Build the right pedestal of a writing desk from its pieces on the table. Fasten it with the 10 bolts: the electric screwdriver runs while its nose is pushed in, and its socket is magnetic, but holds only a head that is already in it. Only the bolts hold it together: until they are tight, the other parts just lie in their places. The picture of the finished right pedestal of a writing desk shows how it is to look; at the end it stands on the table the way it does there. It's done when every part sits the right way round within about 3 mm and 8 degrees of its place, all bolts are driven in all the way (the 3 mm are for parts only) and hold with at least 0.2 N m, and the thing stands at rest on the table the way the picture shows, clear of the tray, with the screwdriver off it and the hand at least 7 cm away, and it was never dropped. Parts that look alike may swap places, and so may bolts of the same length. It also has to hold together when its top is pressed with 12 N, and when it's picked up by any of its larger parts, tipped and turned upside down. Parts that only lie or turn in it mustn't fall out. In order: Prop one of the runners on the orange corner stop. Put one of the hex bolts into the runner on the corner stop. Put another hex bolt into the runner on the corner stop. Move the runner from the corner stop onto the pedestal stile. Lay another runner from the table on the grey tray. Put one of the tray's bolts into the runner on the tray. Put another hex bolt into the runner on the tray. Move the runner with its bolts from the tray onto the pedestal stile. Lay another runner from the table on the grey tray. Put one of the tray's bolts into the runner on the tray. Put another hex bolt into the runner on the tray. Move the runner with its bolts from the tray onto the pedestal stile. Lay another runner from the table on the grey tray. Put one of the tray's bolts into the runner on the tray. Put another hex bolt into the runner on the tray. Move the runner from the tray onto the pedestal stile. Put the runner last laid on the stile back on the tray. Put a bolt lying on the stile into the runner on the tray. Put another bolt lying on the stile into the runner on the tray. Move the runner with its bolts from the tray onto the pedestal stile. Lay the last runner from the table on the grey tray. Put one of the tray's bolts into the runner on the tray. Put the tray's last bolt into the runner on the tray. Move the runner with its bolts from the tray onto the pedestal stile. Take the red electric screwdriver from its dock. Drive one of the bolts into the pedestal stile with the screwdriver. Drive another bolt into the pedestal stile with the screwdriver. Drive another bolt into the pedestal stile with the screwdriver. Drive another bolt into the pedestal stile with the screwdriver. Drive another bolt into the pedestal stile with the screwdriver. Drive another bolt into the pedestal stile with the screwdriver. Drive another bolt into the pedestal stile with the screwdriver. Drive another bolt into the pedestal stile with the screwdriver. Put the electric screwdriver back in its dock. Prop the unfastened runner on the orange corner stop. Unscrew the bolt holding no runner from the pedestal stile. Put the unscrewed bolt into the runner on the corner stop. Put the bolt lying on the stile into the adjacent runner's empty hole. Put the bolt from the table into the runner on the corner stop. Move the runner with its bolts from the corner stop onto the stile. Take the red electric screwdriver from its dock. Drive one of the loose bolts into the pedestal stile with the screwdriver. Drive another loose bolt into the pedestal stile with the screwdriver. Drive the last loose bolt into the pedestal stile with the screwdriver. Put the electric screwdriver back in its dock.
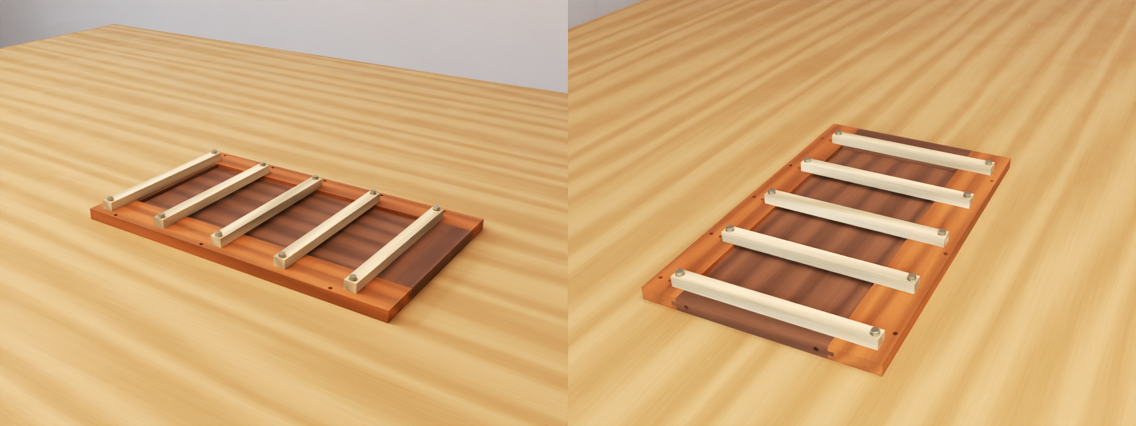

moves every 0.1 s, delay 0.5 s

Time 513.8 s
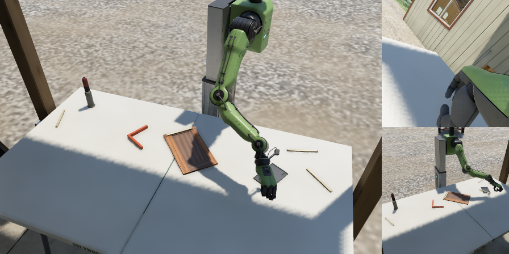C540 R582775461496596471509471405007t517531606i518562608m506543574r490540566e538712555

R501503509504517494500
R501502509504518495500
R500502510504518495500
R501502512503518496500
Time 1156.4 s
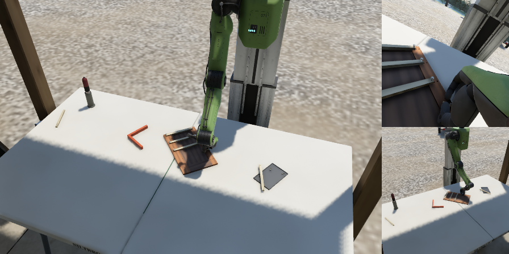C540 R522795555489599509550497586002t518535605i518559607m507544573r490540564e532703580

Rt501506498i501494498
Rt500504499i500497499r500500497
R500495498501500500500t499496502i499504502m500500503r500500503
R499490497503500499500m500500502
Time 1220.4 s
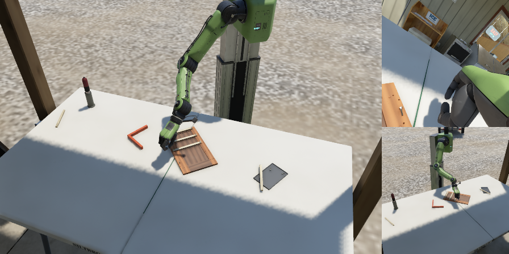C540 R471775536482596481440474424001t517535606i518559608m507543574r490541566e498714636

R500499500
hold
hold
B501500502
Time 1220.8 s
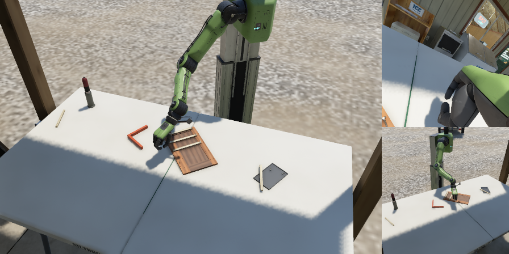C540 R465775537485597479429475434001t517535606i518559608m507543574r490541566e498713634

R505500496500499500500 B507500512
R516499487500497499500 B516500530
R529499476501494499500 B525501546
R535500473501493499500 B529501554
R528500482501495499500 B527501550
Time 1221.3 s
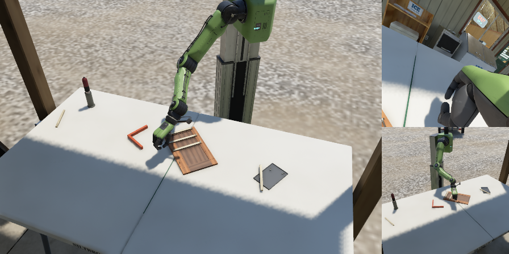C540 R465775537485597479429475434001t517535606i518559608m507543574r490541566e498713634

R508499498 B520501538
R484498512499502501500 B510500519
R466499519499506501500
R462501520499507501500
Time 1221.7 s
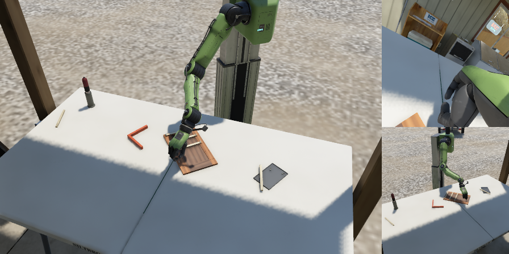C540 R498775507491597477443476422001t517535606i518559608m507543574r490541566e515715610

R473501514499505500500
R488501506
R498500501500501500500
hold
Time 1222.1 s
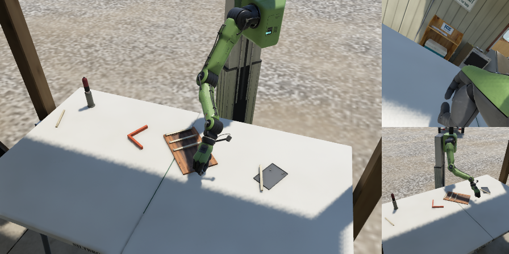C540 R510775498490597477447476419001t518535606i518559608m507543574r490541566e520714601

hold
hold
hold
hold
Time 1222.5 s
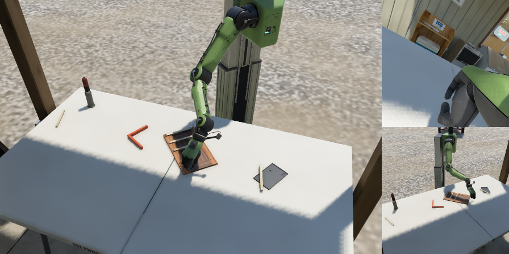C540 R502775502489597477443475422001t518535606i518559608m507543574r490541566e515713604

hold
hold
R498501504500502499500
R495504509500505498500
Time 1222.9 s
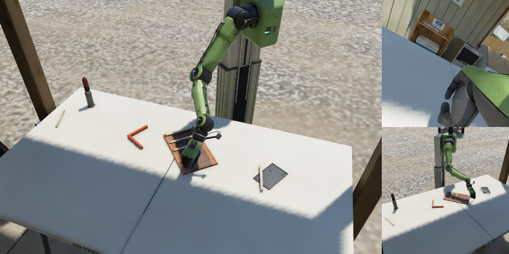C540 R501775502489597477442475422001t518535606i518559608m507543574r490541566e515713604

R492506516501508497500
R489508522501511497500
R487510527501514496500
R486511529500515496500
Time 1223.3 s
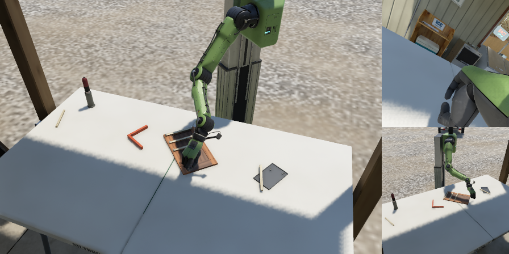C540 R501775503489597477441475423001t518535606i518559608m507543574r490541566e515713605

R485511530499516496500
R485511530499516496500
R486511530499516497500
R487511530499516497500
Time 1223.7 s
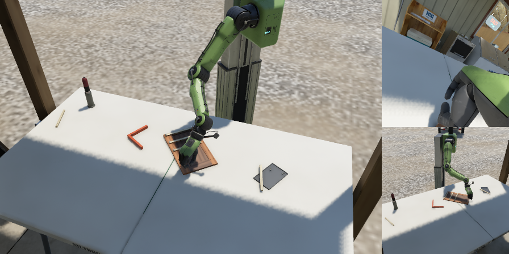C540 R497779512491597479429479433001t518535606i518559608m507543574r490541566e511712609

R488509527498515498500
R488508524498514498500
R491506518498510499500
R494504512499507499500
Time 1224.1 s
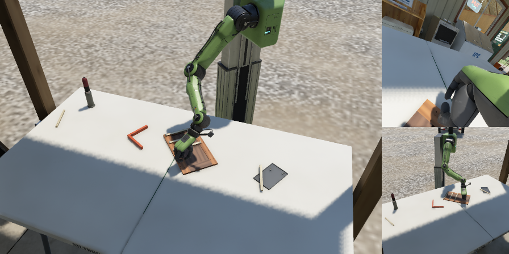C540 R490784525492598480414483453001t518535606i518559608m507543574r490541566e507712616

R497502507
R499501503500501500500
hold
hold
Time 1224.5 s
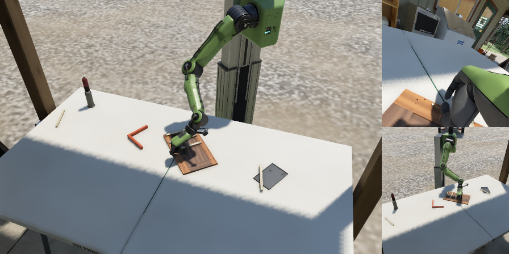C540 R485787536490597478406484471001t518535606i518559608m507543574r490541566e504711620

hold
hold
hold
hold
hold
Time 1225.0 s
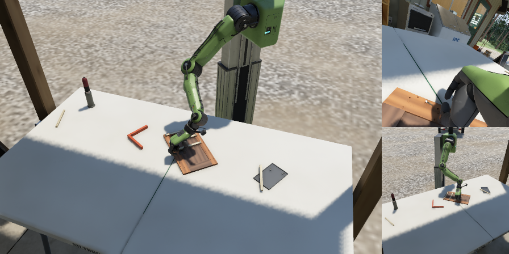C540 R484788537490597478405484474001t518535606i518559608m507543574r490541566e504711621

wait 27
R500500499
R501504494502501500500
R503507489504501500500
R504509486504501499500
R504509485502500498500
R503509491501500498500
R500507497500500498500
R500504500
R500501500
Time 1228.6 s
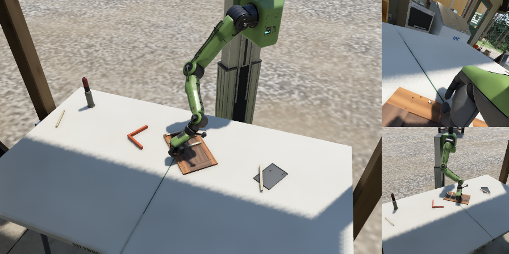C540 R484790534490598482404486475001t518535606i518559608m507543574r490541566e509714616

hold
hold
hold
hold
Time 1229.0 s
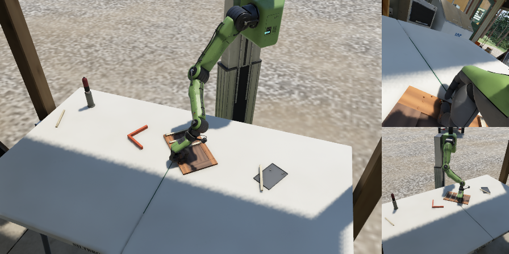C540 R485794531493598483404489475001t518535606i518559608m507543574r490541566e513716613

hold
R500500500
hold
R500501500
hold
R501501500
R501501500
Rt500499500
R500500500
hold
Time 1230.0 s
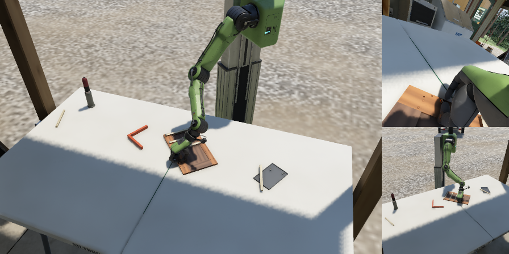C540 R485794531494598483404489475001t518535606i518559608m507543574r490541566e513716613

hold
hold
hold
hold
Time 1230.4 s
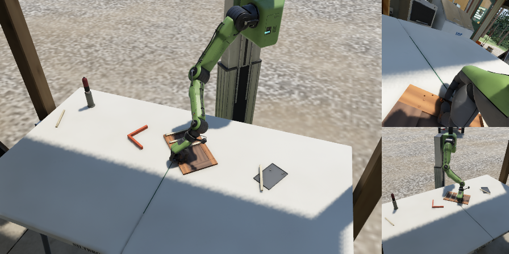C540 R486794531494598483404490475001t518535606i518559608m507543574r490541566e513716613

hold
hold
hold
hold
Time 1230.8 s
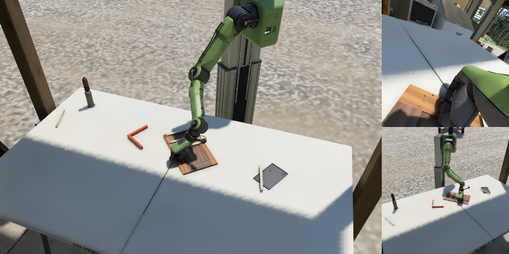C540 R486794531494598483404490475002t517535606i518559608m507543574r490541566e513716613

hold
hold
hold
hold
